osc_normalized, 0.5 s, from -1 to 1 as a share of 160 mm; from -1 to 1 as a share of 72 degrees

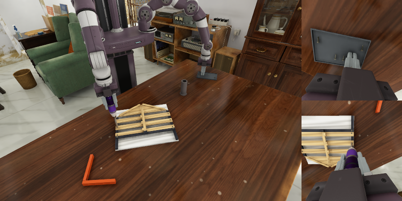R 535 -254 940, 4 0 -100, -15 -99 0, 35. L 328 519 776, 2 -1 -100, -73 -68 -1, 2. Base. Camera 1147 -330 1423, -71 33 -63, 46 89 -5

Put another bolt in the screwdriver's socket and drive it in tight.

[0.010, 0.000, 0.025, 0.000, 0.000, 0.000, 1.00, 0.000, 0.000, 0.000, 0.000, 0.000, 0.000, 1.00, 0.000, 0.000, 0.000]
